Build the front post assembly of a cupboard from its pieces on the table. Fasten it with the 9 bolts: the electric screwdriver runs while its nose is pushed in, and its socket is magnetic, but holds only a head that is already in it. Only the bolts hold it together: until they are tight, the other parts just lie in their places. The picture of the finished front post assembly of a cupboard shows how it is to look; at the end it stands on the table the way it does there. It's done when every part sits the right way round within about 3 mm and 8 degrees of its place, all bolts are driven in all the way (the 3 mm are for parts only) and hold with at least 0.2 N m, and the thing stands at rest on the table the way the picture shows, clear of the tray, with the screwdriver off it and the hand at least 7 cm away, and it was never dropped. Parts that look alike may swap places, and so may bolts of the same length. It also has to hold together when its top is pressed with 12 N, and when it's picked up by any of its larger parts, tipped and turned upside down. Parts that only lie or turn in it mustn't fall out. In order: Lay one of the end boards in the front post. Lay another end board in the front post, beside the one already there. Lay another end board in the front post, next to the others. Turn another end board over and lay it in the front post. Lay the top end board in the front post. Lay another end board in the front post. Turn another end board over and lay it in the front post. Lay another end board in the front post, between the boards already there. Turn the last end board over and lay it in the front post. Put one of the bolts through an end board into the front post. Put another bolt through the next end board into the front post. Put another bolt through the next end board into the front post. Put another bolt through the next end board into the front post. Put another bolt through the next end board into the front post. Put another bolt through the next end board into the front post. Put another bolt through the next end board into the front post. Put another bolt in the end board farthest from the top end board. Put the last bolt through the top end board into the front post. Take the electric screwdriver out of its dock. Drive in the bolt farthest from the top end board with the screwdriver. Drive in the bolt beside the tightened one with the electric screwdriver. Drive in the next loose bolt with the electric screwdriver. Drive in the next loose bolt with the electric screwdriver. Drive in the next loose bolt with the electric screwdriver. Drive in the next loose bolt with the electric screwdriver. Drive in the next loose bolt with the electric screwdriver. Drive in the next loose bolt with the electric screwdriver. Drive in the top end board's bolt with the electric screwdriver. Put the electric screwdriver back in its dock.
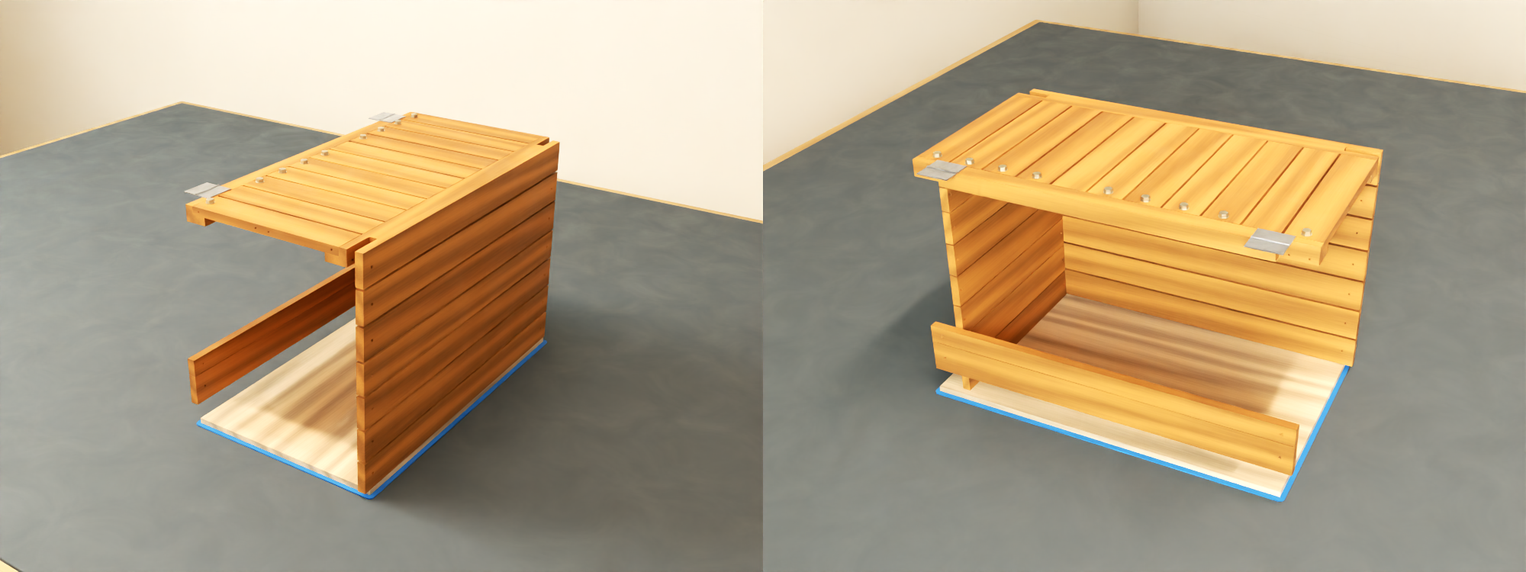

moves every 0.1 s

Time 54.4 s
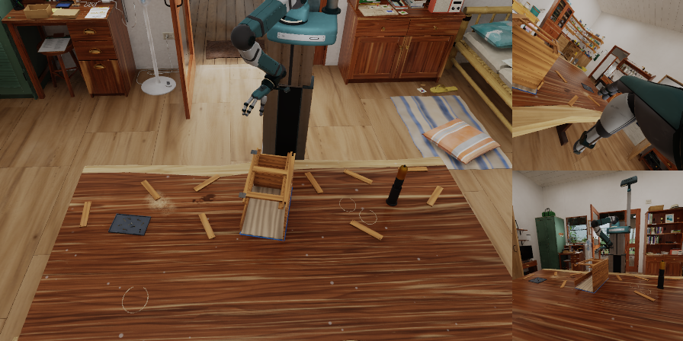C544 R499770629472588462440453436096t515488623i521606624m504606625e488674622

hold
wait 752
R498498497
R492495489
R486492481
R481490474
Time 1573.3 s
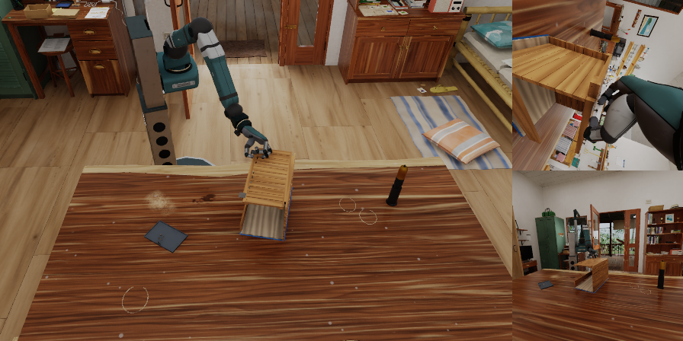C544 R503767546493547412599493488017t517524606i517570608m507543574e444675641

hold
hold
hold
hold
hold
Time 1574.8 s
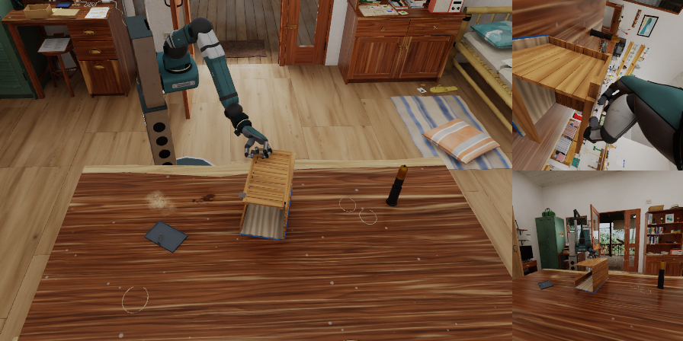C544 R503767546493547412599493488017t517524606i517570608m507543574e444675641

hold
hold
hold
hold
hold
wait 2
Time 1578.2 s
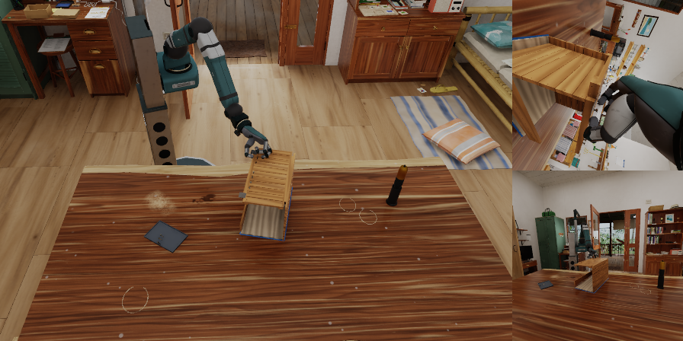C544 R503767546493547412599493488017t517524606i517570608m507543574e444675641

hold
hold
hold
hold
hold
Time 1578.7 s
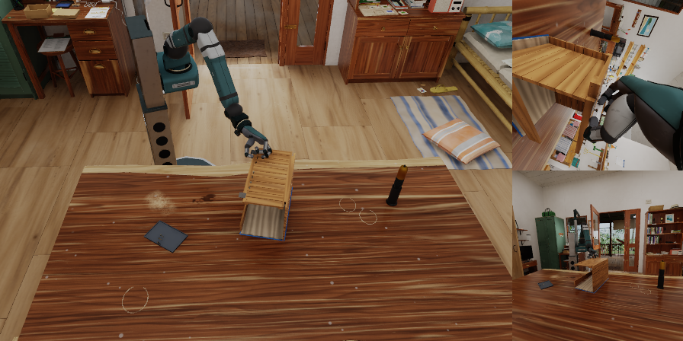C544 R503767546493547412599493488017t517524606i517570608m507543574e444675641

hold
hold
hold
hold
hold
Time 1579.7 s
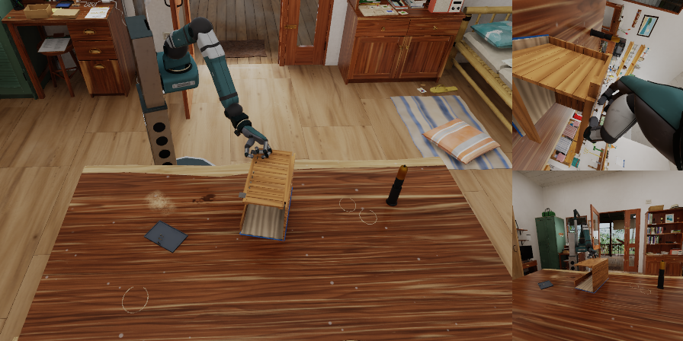C544 R503767546493547412599493488017t517524606i517570608m507543574e444675641

hold
hold
hold
hold
hold
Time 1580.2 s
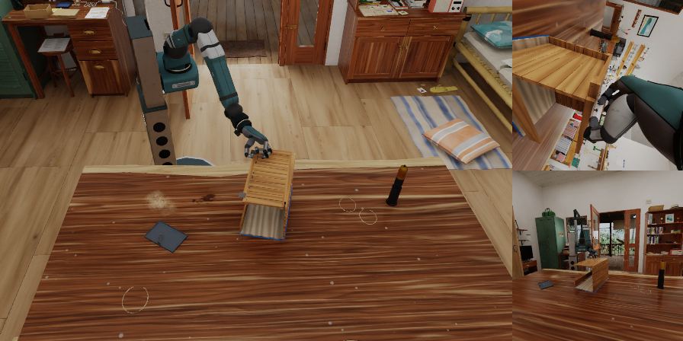C544 R503767546493547412599493488017t517524606i517570608m507543574e444675641

hold
hold
hold
hold
hold
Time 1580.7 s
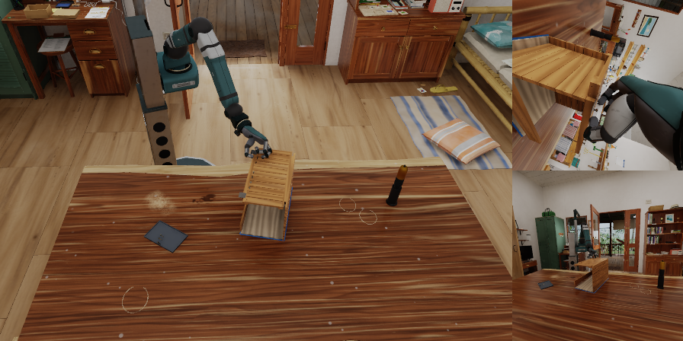C544 R503767546493547412599493488017t517524606i517570608m507543574e444675641

hold
hold
hold
hold
hold
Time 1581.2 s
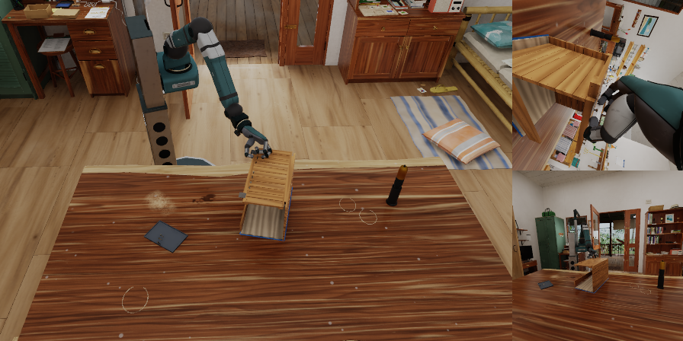C544 R503767546493547412599493488017t517524606i517570608m507543574e444675641

hold
hold
hold
hold
hold
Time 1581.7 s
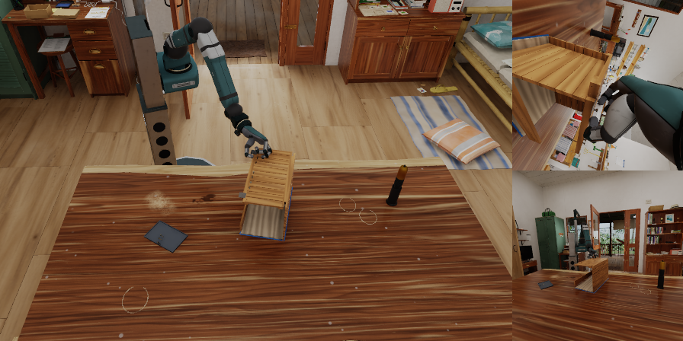C544 R503767546493547412599493488017t517524606i517570608m507543574e444675641

hold
hold
hold
hold
hold
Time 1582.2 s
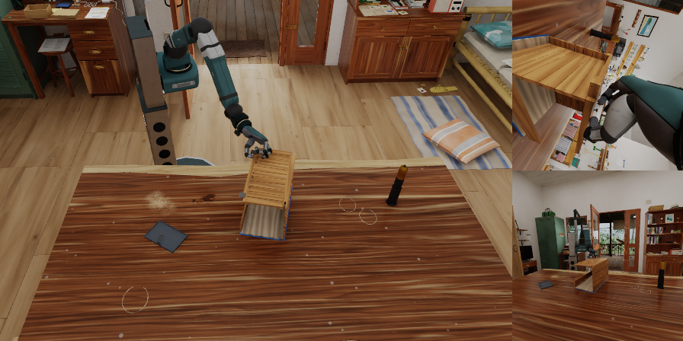C544 R503767546493547412599493488017t517524606i517570608m507543574e444675641

hold
hold
hold
hold
hold
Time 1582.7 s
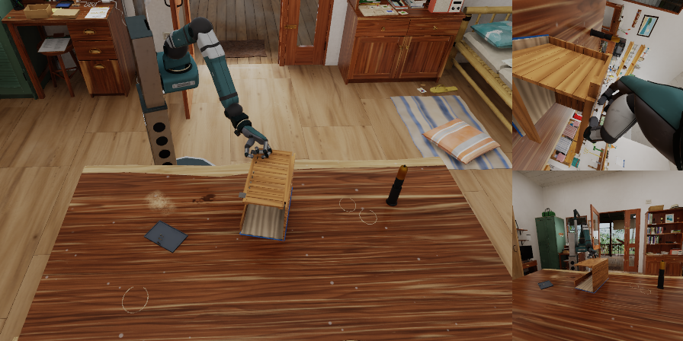C544 R503767546493547412599493488017t517524606i517570608m507543574e444675641

hold
hold
hold
hold
hold
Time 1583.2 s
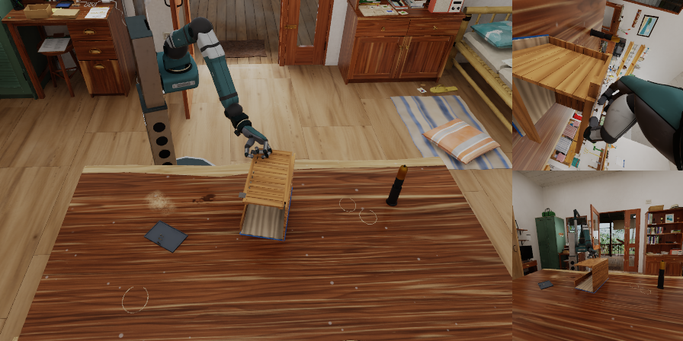C544 R503767546493547412599493488017t517524606i517570608m507543574e444675641

hold
hold
R500499500
R500492500
R501486501501500500500
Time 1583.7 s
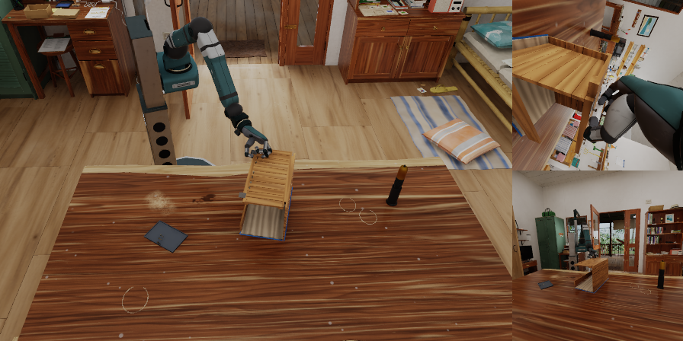C544 R503766546493547412599493488017t517524606i517570608m507543574e444674641

R503484504503501498500
R505485507505501496500t500499500i500501500
R508489510507502494500
R511493513510502493500t500498500
R514496517512503491500t500499500
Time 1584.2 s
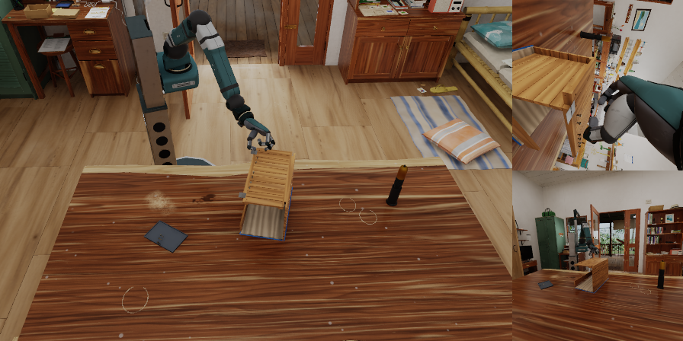C544 R506760550495556418598486485019t517523606i517571608m507543574e443669646

R516497520514503490500t500498500i500501500
R517498521515504490500
R516498520515504490500i500502500
R516498521515505490500
R515497521515505491500t499498500i499502499
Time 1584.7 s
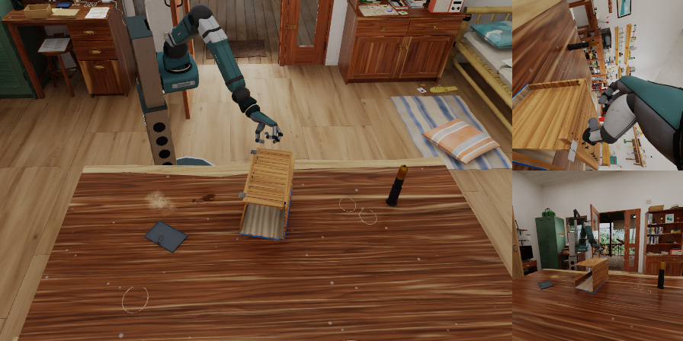C544 R515760561502576435592473471022t517521606i517573608m507543574e444665650

R515497522515505491500
R515499522515506491500i500502500
R514499522515506491500t500499500i500501500
R514498522515507492500t500498500i500502500
R513499522516507492500i500501500
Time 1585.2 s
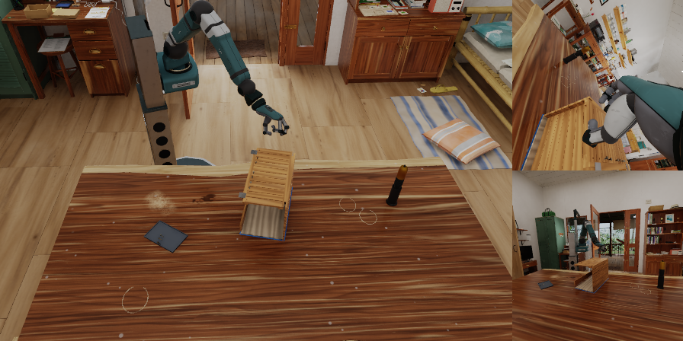C544 R523759573510590458583468453025t516519606i516575608m507543574e446663655

R513500522515507493500i500502500
R513500522515507493500t500499500i500501500
R512499522515508493500t500499500i500501500
R511498521514508494500
R509499519512507495500t500499500i500501500
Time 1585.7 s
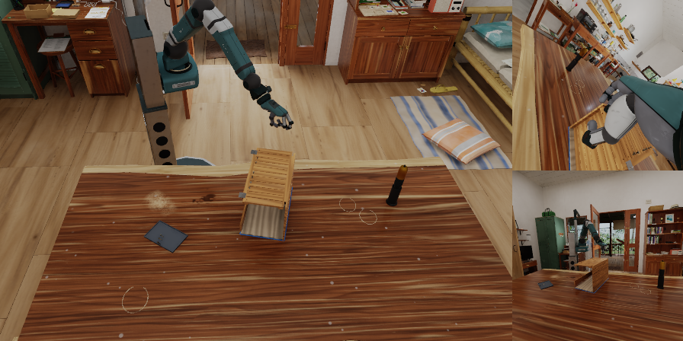C544 R530759585519596481571473434028t516517606i516576608m507543574e447661658

R508500515509505496500
R506501510507504497500
R503501505
R501500502
hold
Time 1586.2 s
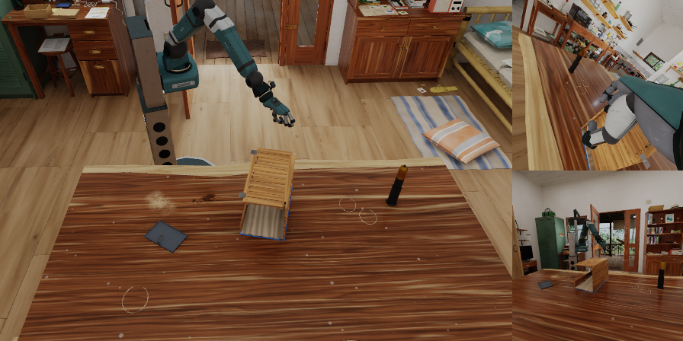C544 R533759590523597490565477428028t516517607i516577607m507543574e448661660

hold
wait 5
R499500499 B500500497
R497500496500501500500 B500500490
R492500489500502500500 B500500479
R487500482500504500500 B500500467
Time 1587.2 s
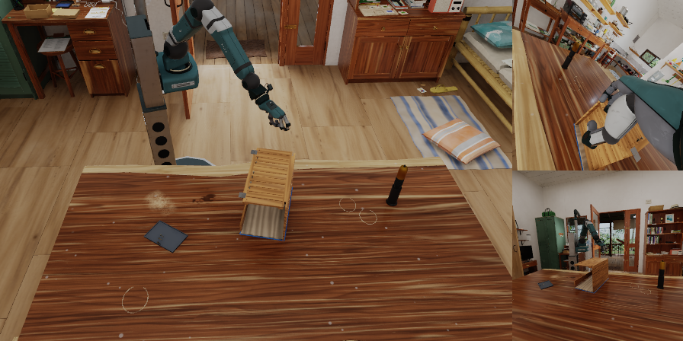C544 R526759581522597488560477424028t516517607i516577607m507543574e446661658

R483500478500505500500 B500500456
R480500477500505500500 B500500447
R480500480500505500500 B500500439
R481500483500504500500 B500500432
R483499486500504500500 B500500427
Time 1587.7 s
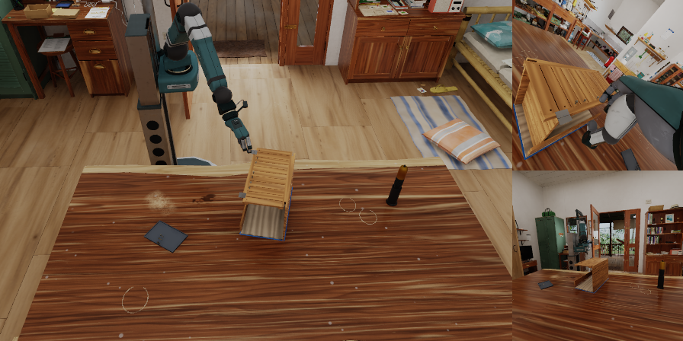C544 R486760546518597483535478409028t516517607i516577607m507543574e434661644

R484499488500503500500 B500500422
R487500492500502500500 B500500420
R490500496 B500500420
R495500498500501500500 B500500422
R499500500 B500500424
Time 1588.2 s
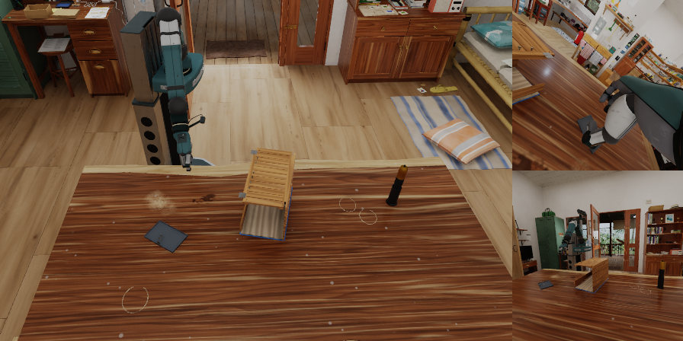C544 R434759523511597478503478403028t516517607i516577607m507543574e415662632

R504500502500499500500 B500500429
R509500503 B500500435
R514500503500498500500 B500500443
R518500503500497500500 B500500452
R522499503500496500500 B500500462
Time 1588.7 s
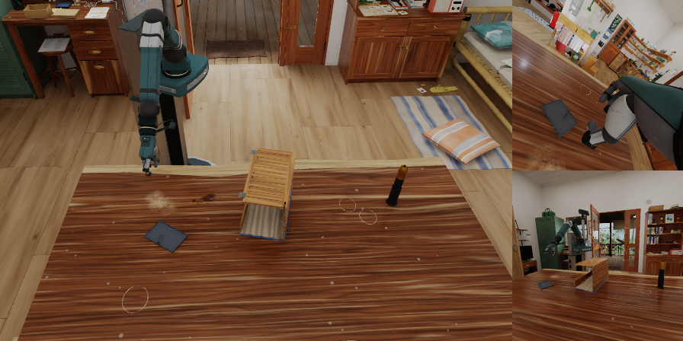C544 R403760518507597477486478404028t516517607i516577607m507543574e402661628

R525499503500495500500 B500500472
R527500503500495500500 B500500483
R529500503500495500500 B502500492
R524500503500496500500 B512500489
R509500501500499500500 B527499477
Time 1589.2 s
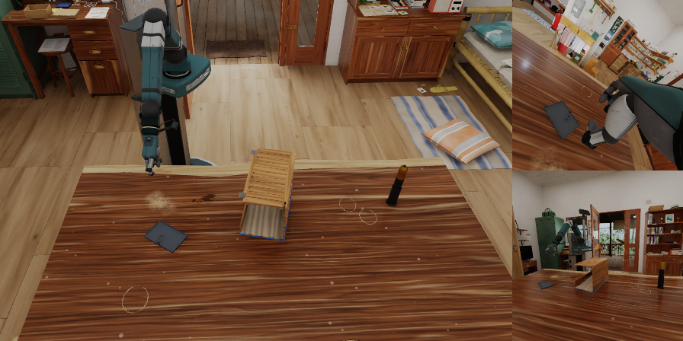C544 R407759517507597476487477403028t516517607i516577607m507543574e404661627

R491501498500502500500 B541499463
R478502497500504500500 B550498455
R476501500500504500500 B553498452
R484500501500503500500 B549498456
R498499500500500500500 B538499466
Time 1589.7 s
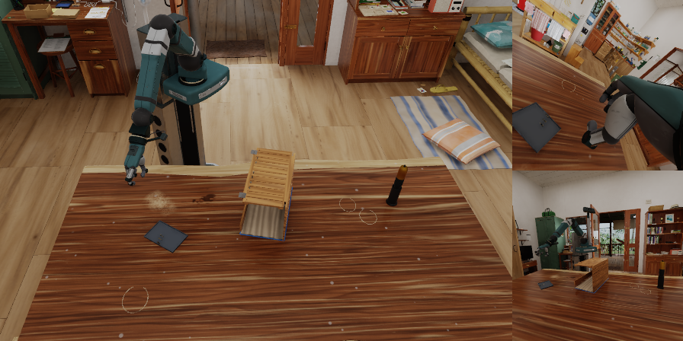C544 R392760504502597476467478408028t516517607i516577607m507543574e412661614

R512499499500498500500 B523499479
R523499498500496500500
R528499498500495500500
R526499498500495500500
R517500498
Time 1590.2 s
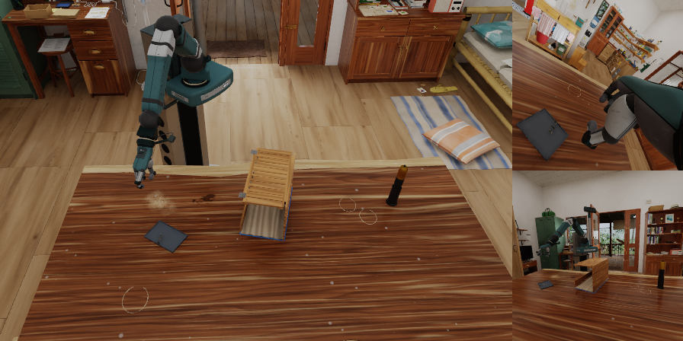C544 R403759501503597476472478407028t516517607i516577607m507543574e418661610

R508501499
hold
hold
hold
hold
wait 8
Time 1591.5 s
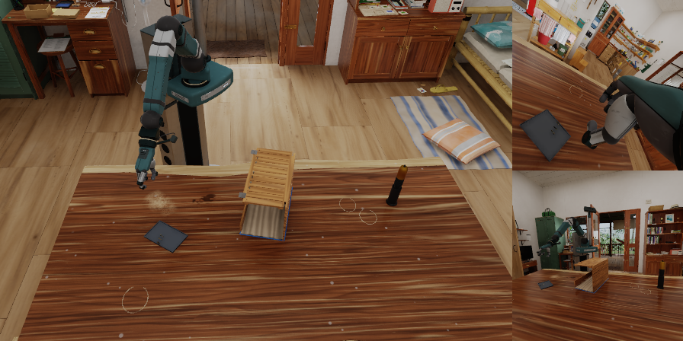C544 R403759501504597476472478407028t516517607i516577607m507543574e419661609

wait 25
R500503500
R501512500
R502523499
R502534499500500500500
R502543500
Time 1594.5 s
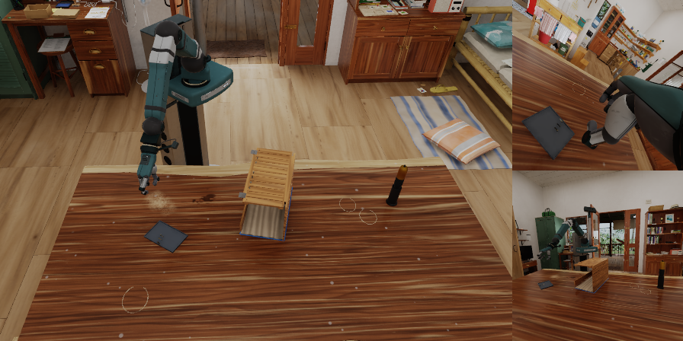C544 R404769501504597476472478407028t516517607i516577607m507543574e418665605

R502548500
R502549500
R503550500499500500500
R503551500
R503550501
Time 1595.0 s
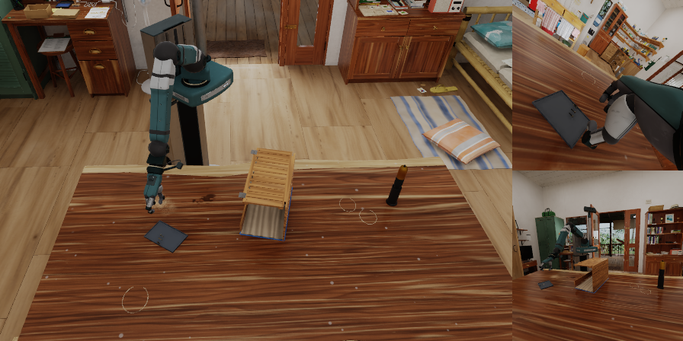C544 R405795501504597476472478407028t516517607i516577607m507543574e416681594

R502545502
R501537502
R501528501500500500500
R500520500
R500516500
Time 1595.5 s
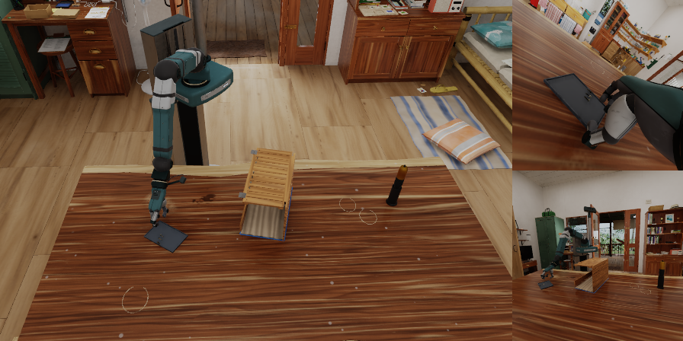C544 R406814501504597476473478406028t516517607i516577607m507543574e416695588

R500514501
R499511500
R495506495
R490502490500501501500
R485500486500502500500
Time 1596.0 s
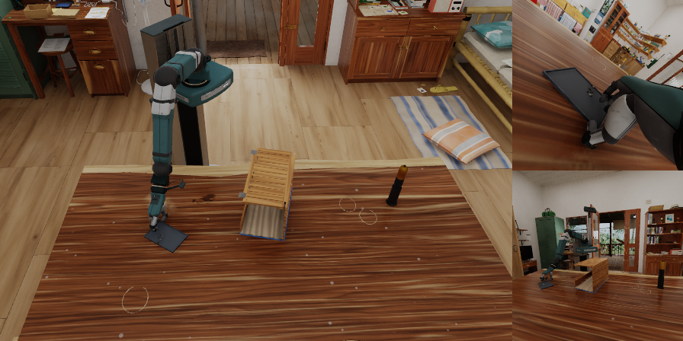C544 R404819499504597476472478407029t517516607i516577607m507543574e415700586

R481498482499503500500
R480498478t498502499
R481499476500502501500
R483499473t497503499
R485500473499502500500
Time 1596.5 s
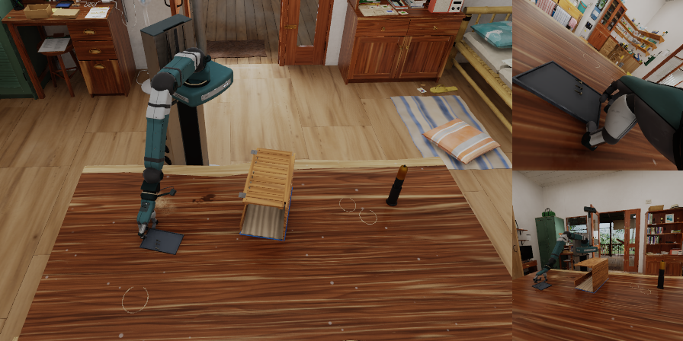C544 R395818489503597476469478408030t516515607i516577607m507543574e411707585

R488500475
R490499476
R492499478t501503498
R494498481t502501500i500499500
R496495485t502507499i500493498m499500499
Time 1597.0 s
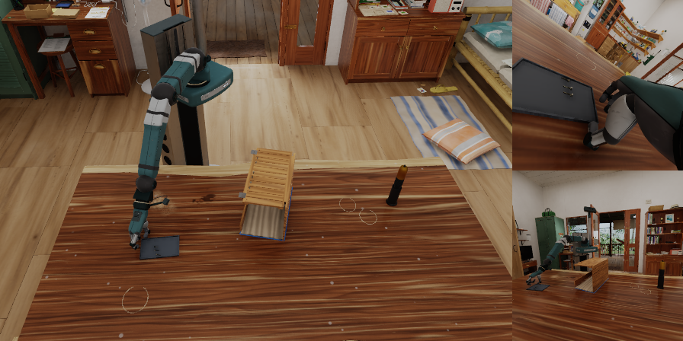C544 R390819478502597476467478408029t514516607i516577607m507543574e410718584

R497491489t503512498i502487496m500500497
R498488495t503520495i503483493
R499489501t503521492i503483493m500500497
R499493502t502515494i502488497m500500497
Rt500490503i498510506m500500499
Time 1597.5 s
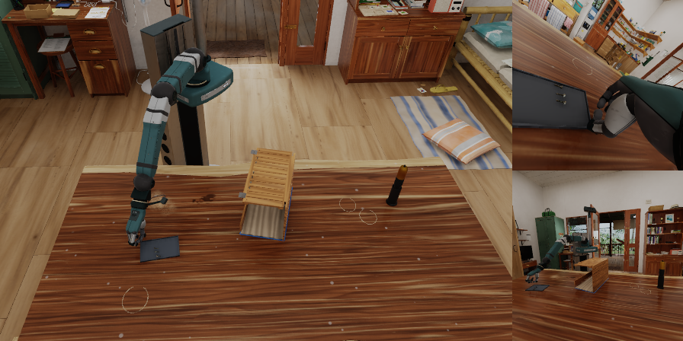C544 R389814476502597475467477408000t518540600i520555600m506543569e410716584

Rt499485506m500499504
Ri497513505m500499504
Ri499505502m500501504
hold
hold
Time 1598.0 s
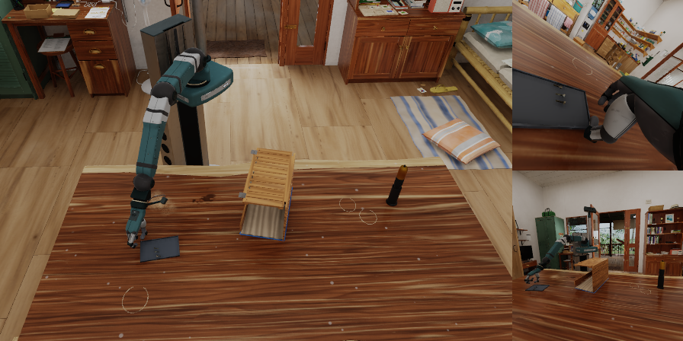C544 R389814476502597475467477408017t517525606i517570608m507544574e410716584

hold
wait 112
R501500500
R505499499501498502500t501504499i501496499m500500499
R509498498502495504500t501510497i501491496m500500497
R514496497503493505500t502516494i503486493
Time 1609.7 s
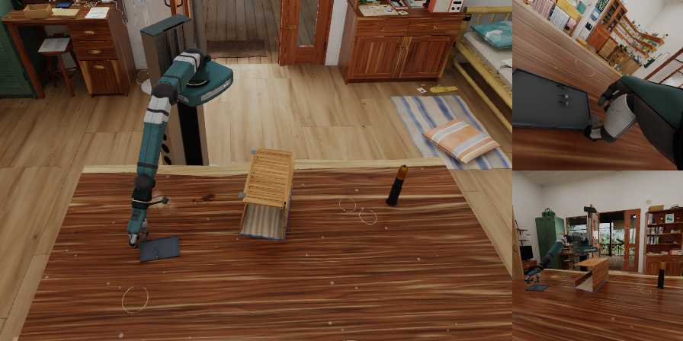C544 R391814475501597477471478407011t517529605i518565606m507544573e411716584

R517496497504491506500t502516494i503486494m500500497
R520496497504490507500t502513495i502489496m500500497
R520496497503490507500t501508498i501493499m500500497
R516497498502493505500t501508497i501492499m500500497
R512498499502495503500t501511494i501489496m500500497
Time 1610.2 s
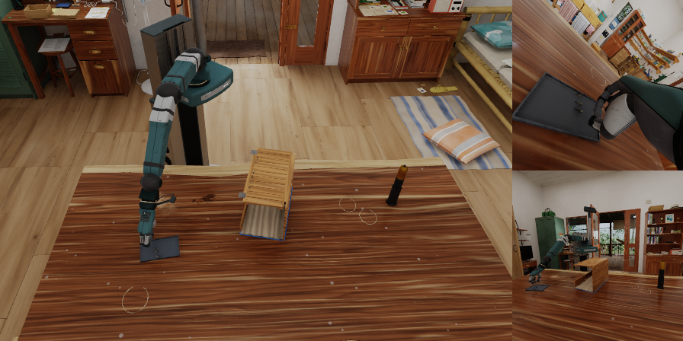C544 R400812474493598482489481402000t519543603i521554603m507544568e415715583

R507499499t501512493i500489495m500500497
R503499499t499493503i497505504m500500506
Rt499493503m500499508
Rm500500506
Ri499502501m500500503
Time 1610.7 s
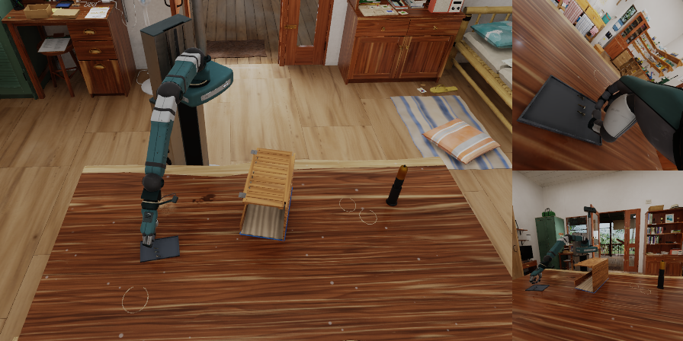C544 R402812473492598483491482402000t518537606i519557608m507543573e416715583

hold
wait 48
R503503501501498501500
R508507501502496503500
R511510500502496503500
R508510499501497502500
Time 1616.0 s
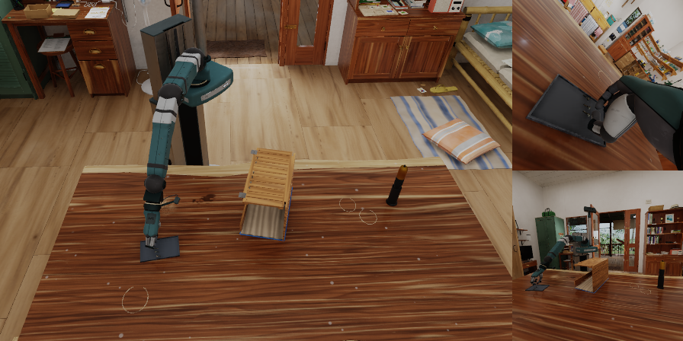C544 R404814473490598485496484401000t517536606i519558608m507543575e417717583

R505509499501498501500
R503509500
R502509500
R501508500
R500505500
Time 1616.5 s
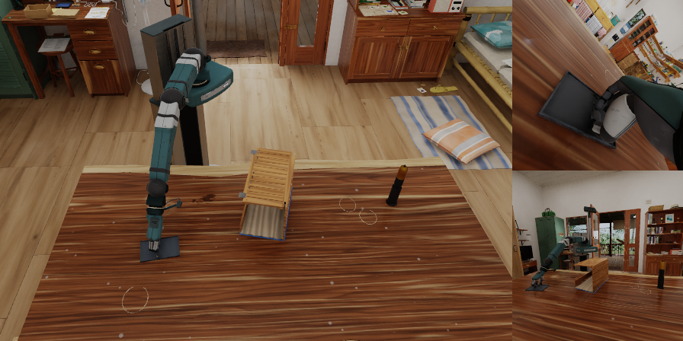C544 R406819473489598486498485401000t517536606i519558608m507543575e418722582

hold
R500501500
hold
R500500500
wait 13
R499500500
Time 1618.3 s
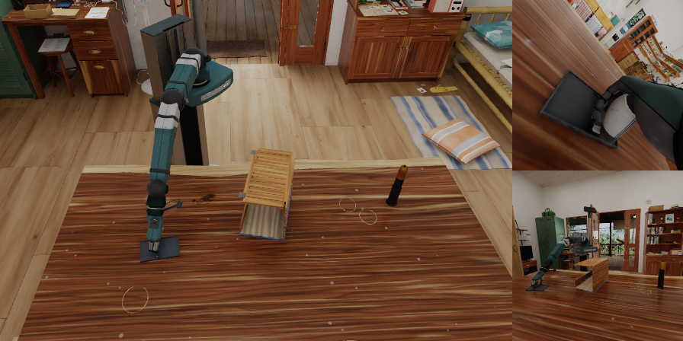C544 R406820473489598485498485401000t517536606i519558608m507543575e418723582

hold
R499500500
hold
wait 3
R500500500
hold
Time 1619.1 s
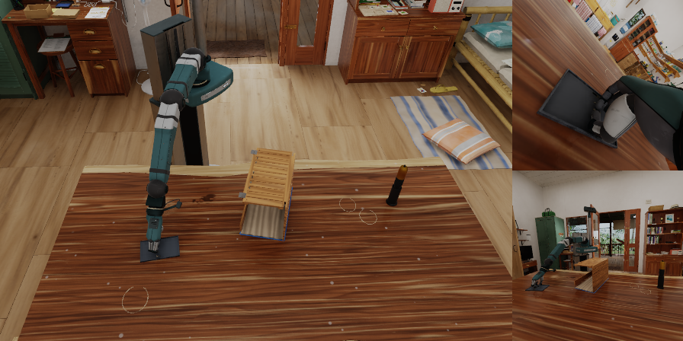C544 R405820473489598485498485401000t517536606i519558608m507543575e418723582

hold
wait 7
Rt500505500i500495500
hold
Rt500505500i501495500
Rt500504500i500497500
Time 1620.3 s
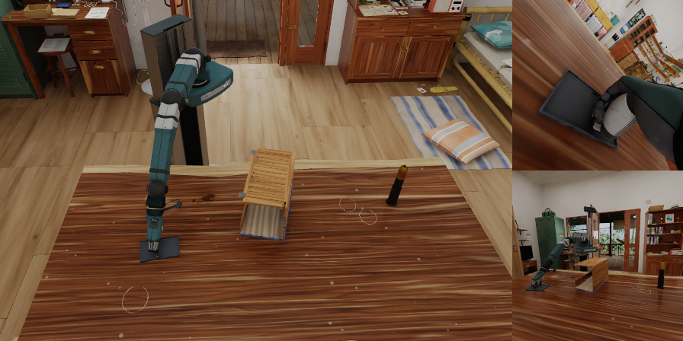C544 R405820473489598485498485401000t517540607i519554609m507543575e418723582

Rt500500498i500498498m499500499
Rt501500498m500500497
Rt501502498i501496498
Rm500500497
Rm500500497
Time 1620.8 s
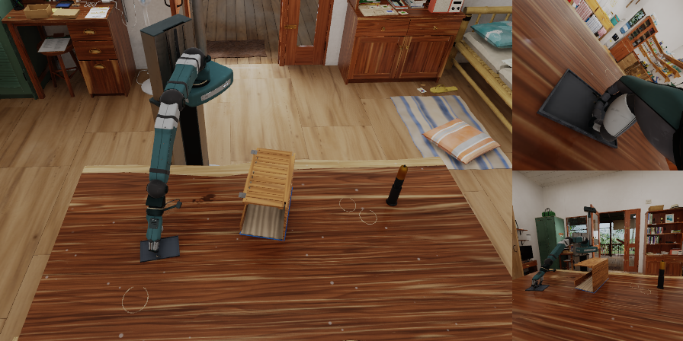C544 R405820473489598485498485401000t518539606i519552608m507543571e418723582

hold
Rm500500498
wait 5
Ri500498499
R500499500t500502499i500499499
R500497500m500500501
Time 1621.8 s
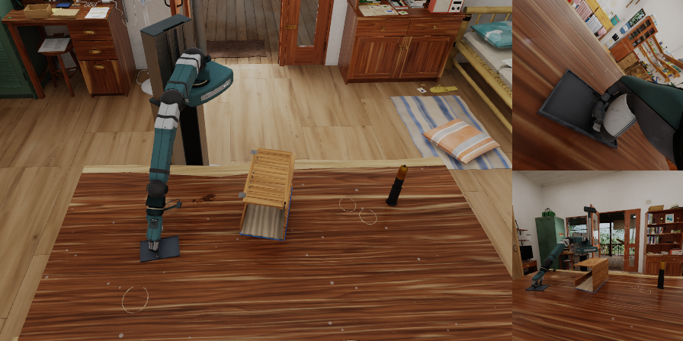C544 R405819473489598485498485401000t518539606i519552608m507543569e418723582

R500495500
R500493499m500500502
R501493499
R501494499
Rm500500501
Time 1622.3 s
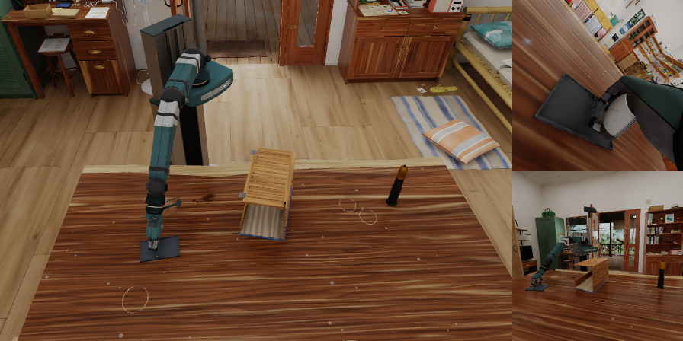C544 R405816473489598485498485401000t518540606i519553608m507543570e418721582

hold
hold
Rt500501500m500500501
hold
hold
hold
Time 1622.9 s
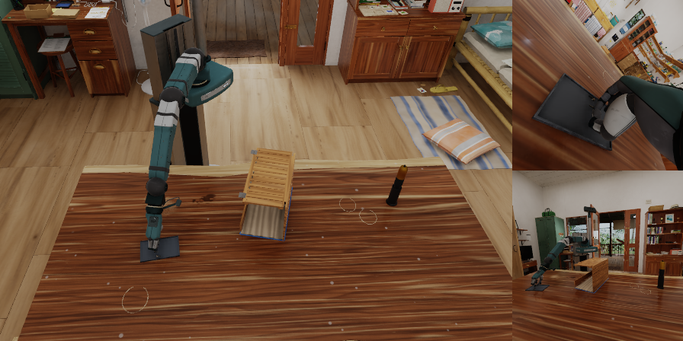C544 R405816473489598485498485401000t518540607i519553608m507543572e418721582

hold
hold
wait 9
Ri500499500
hold
hold
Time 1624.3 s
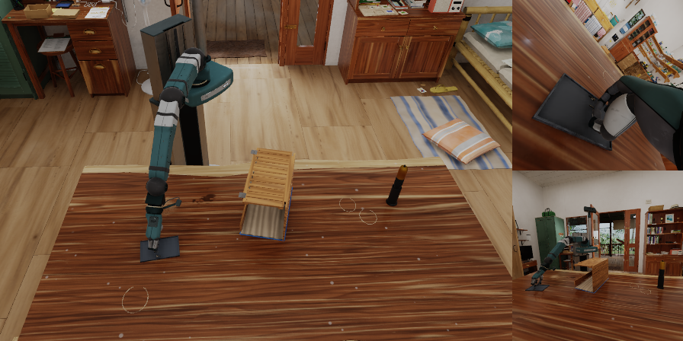C544 R405816473489598485498485401000t518540607i519553608m507543572e418721582

hold
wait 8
R500498500
R501492500
R503487501500499500500
R504485503500499501500
